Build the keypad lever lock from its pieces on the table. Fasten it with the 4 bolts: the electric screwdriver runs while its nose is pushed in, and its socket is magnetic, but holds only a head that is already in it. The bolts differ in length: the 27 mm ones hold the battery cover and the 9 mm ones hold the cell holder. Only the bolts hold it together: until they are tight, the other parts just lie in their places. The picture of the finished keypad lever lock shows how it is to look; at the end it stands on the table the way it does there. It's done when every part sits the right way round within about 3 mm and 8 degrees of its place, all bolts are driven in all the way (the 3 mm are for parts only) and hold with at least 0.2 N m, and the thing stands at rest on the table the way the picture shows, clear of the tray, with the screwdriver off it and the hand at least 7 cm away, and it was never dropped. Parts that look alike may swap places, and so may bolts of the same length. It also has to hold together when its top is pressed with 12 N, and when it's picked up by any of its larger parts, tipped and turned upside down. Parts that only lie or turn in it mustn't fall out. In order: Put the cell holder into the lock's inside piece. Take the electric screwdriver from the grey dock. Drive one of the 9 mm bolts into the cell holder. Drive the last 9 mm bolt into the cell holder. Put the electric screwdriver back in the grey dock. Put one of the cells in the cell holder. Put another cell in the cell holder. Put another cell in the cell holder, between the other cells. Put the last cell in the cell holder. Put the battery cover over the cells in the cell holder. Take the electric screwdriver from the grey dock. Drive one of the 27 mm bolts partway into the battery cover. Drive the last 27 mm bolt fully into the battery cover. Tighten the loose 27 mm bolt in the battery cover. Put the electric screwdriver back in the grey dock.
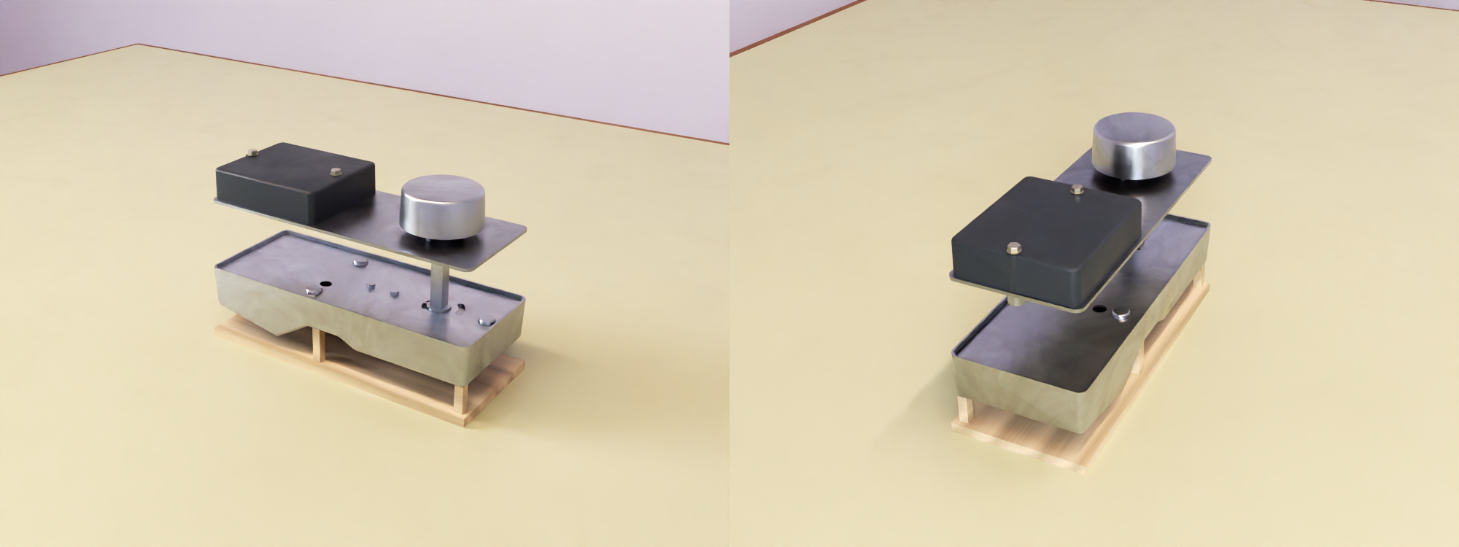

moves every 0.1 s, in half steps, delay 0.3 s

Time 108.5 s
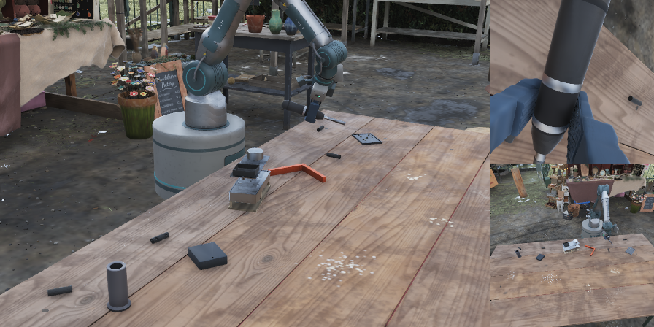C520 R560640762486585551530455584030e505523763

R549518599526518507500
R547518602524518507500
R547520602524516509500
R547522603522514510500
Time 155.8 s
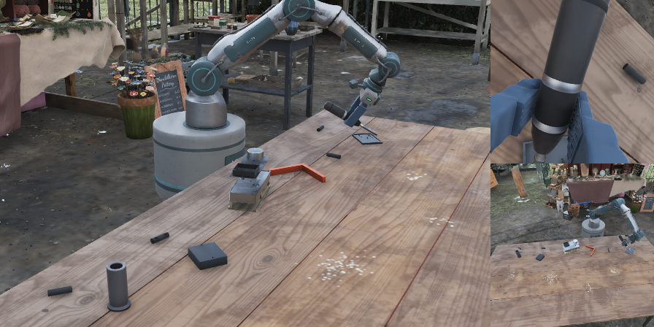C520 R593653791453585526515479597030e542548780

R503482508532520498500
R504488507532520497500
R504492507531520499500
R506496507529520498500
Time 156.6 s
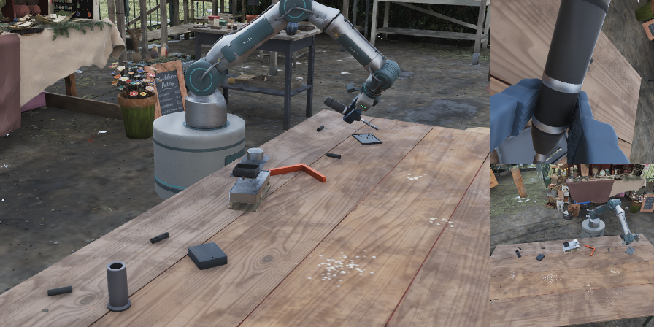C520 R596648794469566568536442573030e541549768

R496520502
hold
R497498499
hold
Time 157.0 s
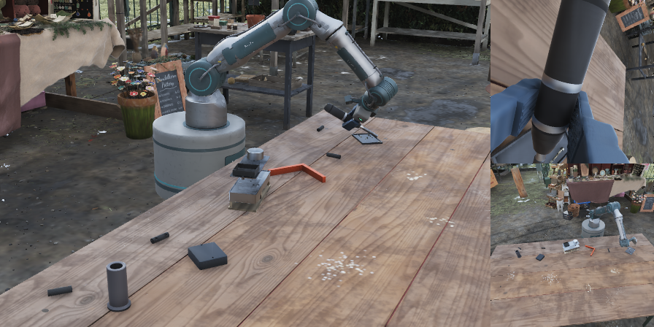C520 R596655795473558577542435564030e544555764

hold
hold
hold
hold
hold
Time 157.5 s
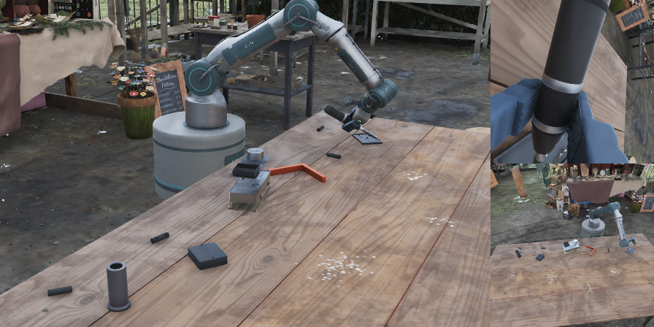C520 R596655795473558577542435564030e544555764

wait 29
R498498494501498502500
R497500488501494502500
R496502486501492502500
R497502493500494500500
R497504497
R497506499
R497504499
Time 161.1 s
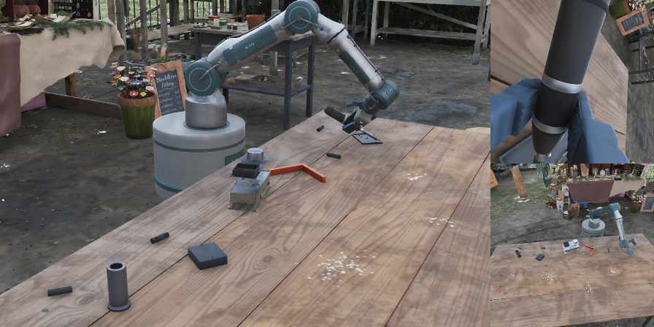C520 R596656793469558576540435565030e545557763

R497502499
R498500501
R496502500
R497496499
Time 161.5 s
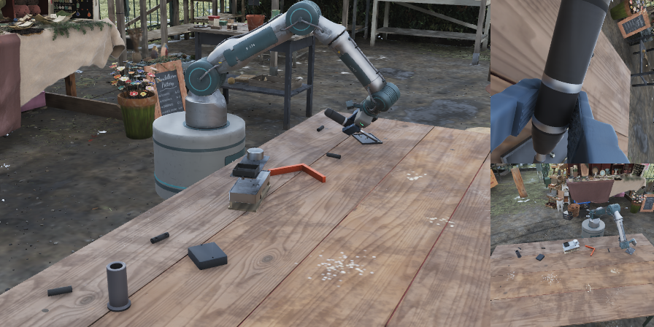C520 R596658793469558576539435565030e546558763

hold
hold
hold
hold
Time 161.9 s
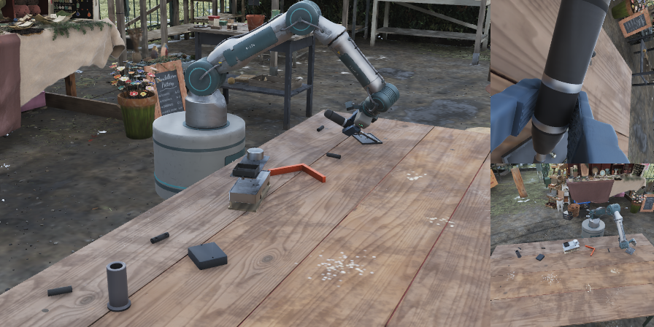C520 R596658793469558576539435566030e546558763

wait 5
R498496501
R501496502
R503496501
hold
hold
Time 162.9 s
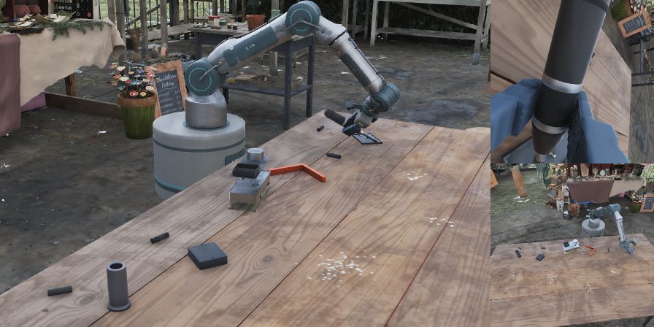C520 R596658793469558576539435566030e546558763

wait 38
R500498500
R502498499
hold
R499498498493494503500
R499502498484490502500
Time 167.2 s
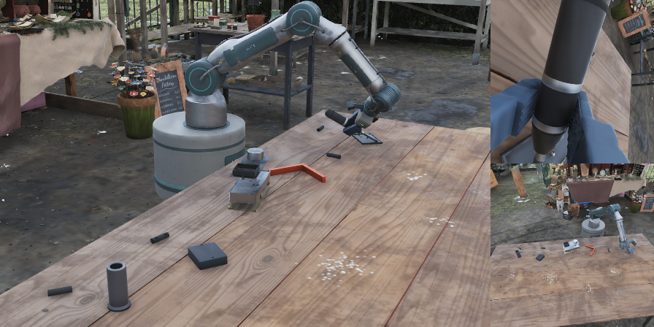C520 R597658793470558575539435566030e546559763

R497504499475486503500
R496504499475486502500
R497502499482490502500
hold
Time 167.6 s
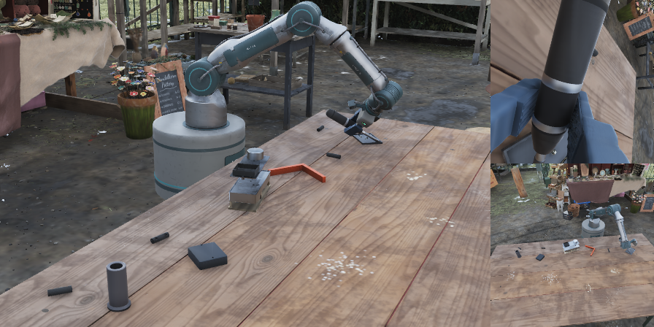C520 R597659793466563569536440572030e547558767

hold
hold
hold
hold
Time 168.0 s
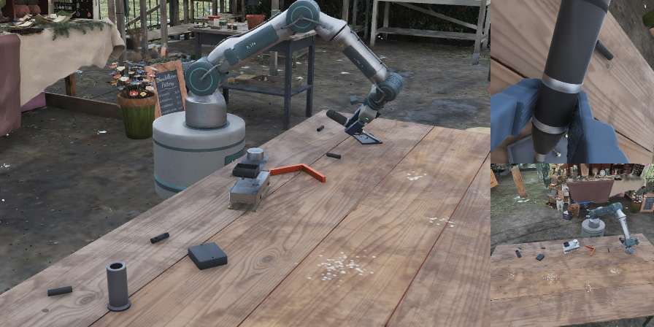C520 R597659793462570560532449580030e546557769

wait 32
R499494498
R499492496
R495488497
R487484500
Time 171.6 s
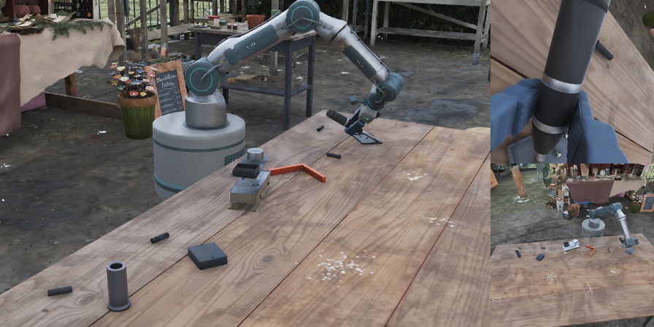C520 R597659793462570560532449580030e546557769

R484476501
R483470499
R487476498
R493486498
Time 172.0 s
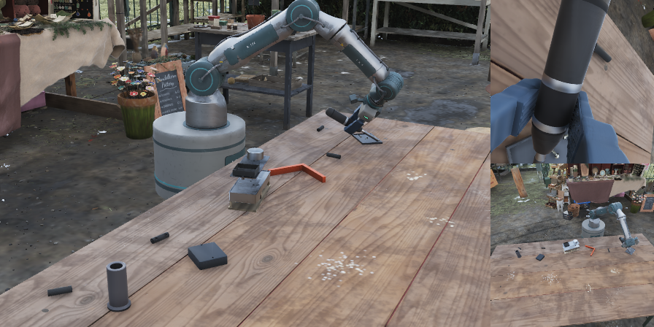C520 R595657793462570560532449580030e545554769

hold
hold
hold
hold
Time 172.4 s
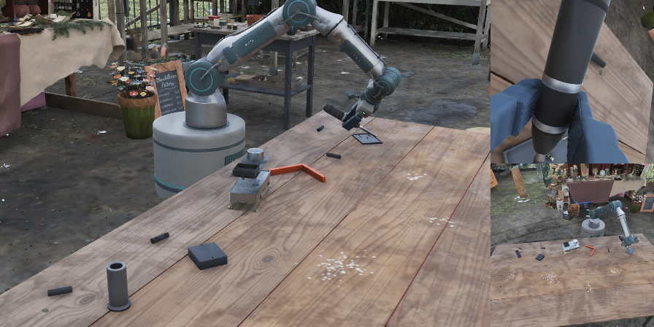C520 R594654793462570560532449580030e543552769

hold
hold
hold
hold
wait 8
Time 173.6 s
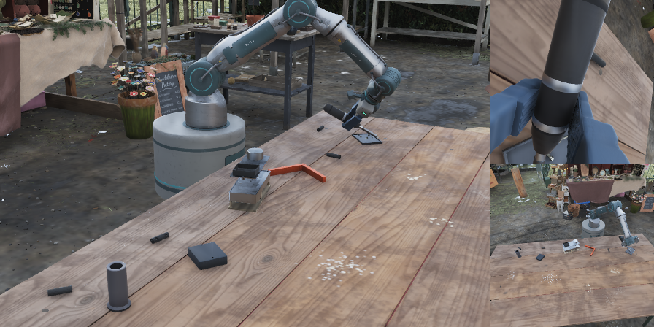C520 R594654793462570560532449580030e543552769

hold
hold
hold
hold
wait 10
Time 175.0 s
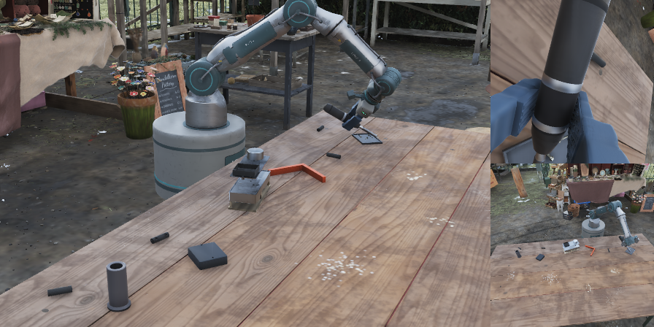C520 R594654793462570560532449580030e543552769

hold
hold
hold
hold
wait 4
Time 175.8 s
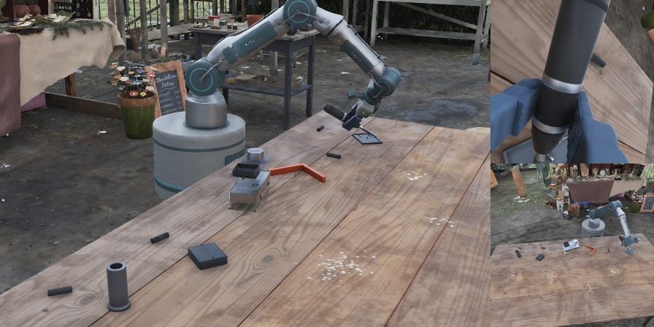C520 R594654793462570560532449580030e543552769

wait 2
R491484492501504502500
R484470480501512504500
R476454461502522506500
R470446449505530509500
R465442438506536510500
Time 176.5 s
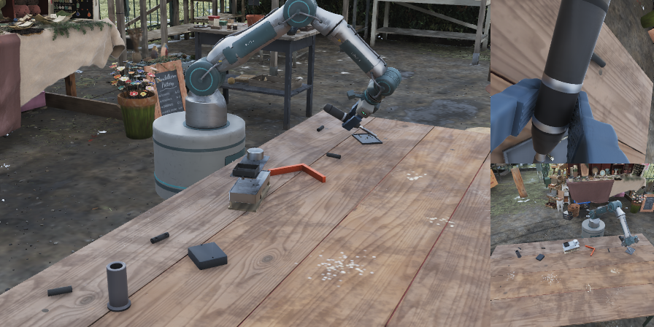C520 R593653792463569561534449579030e542550768

R462440431508536512500
R462440430507536512500
R463444434507536512500
R463448438508536511500
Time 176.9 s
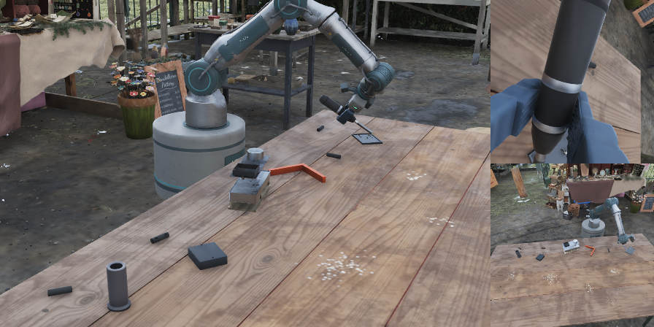C520 R588643782474565571553449567030e532542760

R461452441509536511500
R460456441508536509500
R459458441507536510500
R458460438510536510500
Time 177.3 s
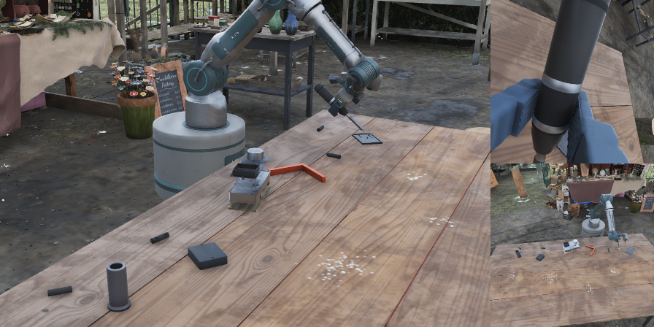C520 R580632768489560579572450548030e520535753

R456464437510536510500
R457470436511536509500
R459472439512534508500
R463474438512534507500
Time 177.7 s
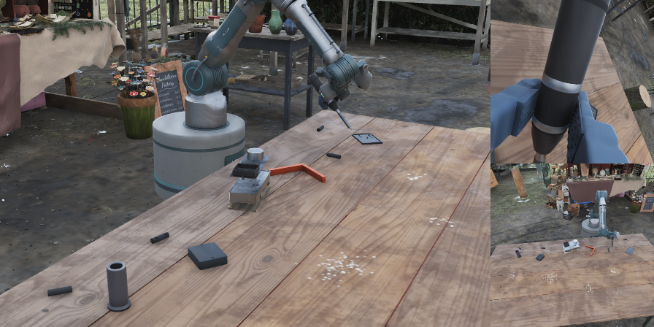C520 R572625756507554584585453524030e508530748

R463472438513536507500
R462472437512536508500
R460472436513536507500
R463472434513536506500
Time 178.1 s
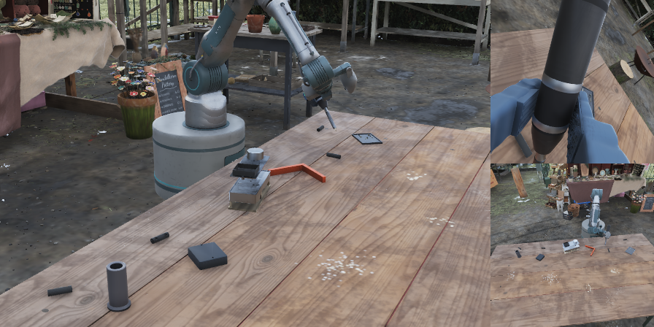C520 R565619743525548584590457497030e499528743

R462472433514536505500
R462472434514536504500
R463474431514536503500
R463474425516536502500
